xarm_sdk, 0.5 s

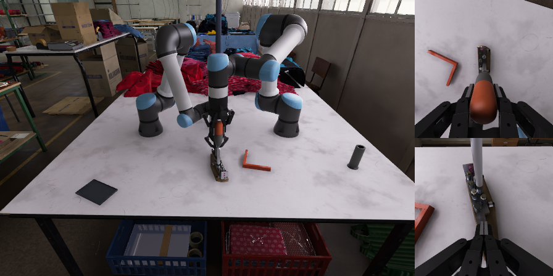R 348 -10 51, 69 0 -73, -1 -100 0, 0. L 447 -3 232, 1 2 -100, 25 -97 -2, 35. Camera 1267 -17 686, -85 -3 -52, -3 100 -1
right.set_servo_cartesian([347.7, -9.8, 51.4, -179.9, -43.5, -0.6])
right.set_gripper_position(0)
left.set_servo_cartesian([446.7, -3.1, 232.4, -179.0, -0.8, 14.3])
left.set_gripper_position(349)

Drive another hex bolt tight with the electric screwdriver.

right.set_servo_cartesian([347.8, -9.8, 45.5, -180.1, -42.9, -0.3])
left.set_servo_cartesian([446.4, -1.8, 223.8, -179.0, -0.8, 14.4])
left.set_gripper_position(258)
